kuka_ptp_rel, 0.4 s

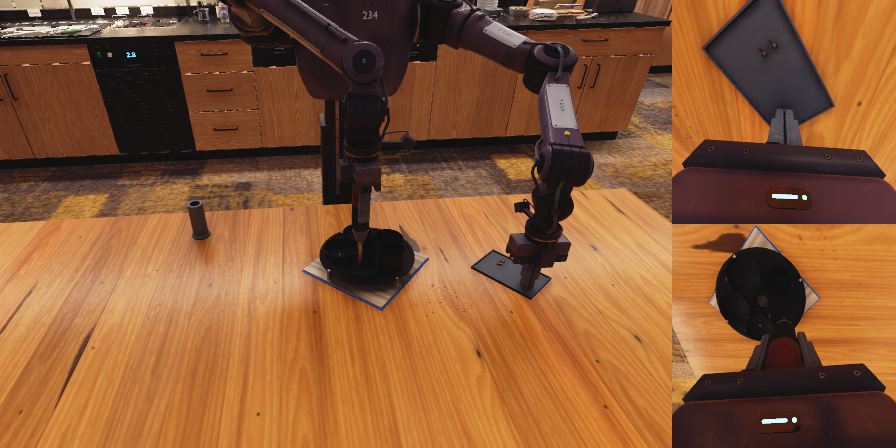R joints 117 7 -128 91 -55 26 -104, 500 -27 949, 0 0 -100, 99 12 0, 37. L joints 73 42 -96 60 -68 -3 108, 557 337 775, 0 0 -100, 1 100 0, 2. Torso joints 740. Base. Camera 1251 -133 1420, -83 6 -55, 8 100 -1

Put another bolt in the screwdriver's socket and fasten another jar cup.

R: PTP_REL {A1 -0.28, A2 -0.19, A3 -0.12, A4 -0.36, A5 0.11, A6 -0.07, A7 -0.10}
R: GRIP(27.5)
L: GRIP(0.0)
